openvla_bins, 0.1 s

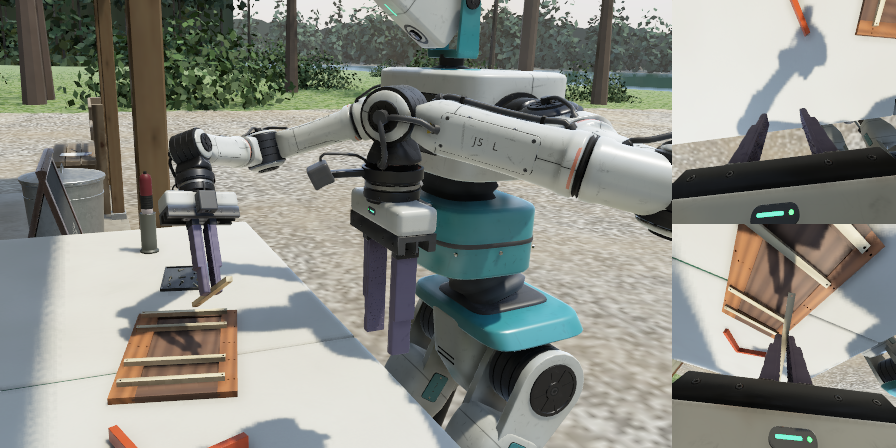R -210 106 1043, 20 94 -29, 83 0 56, 10. L 60 129 750, -2 96 26, -37 -25 90, 56. Base. Camera 1257, 2 -97 -26

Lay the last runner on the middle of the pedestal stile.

124 129 129 135 110 136 0 128 128 128 128 128 128 111 128 128 128
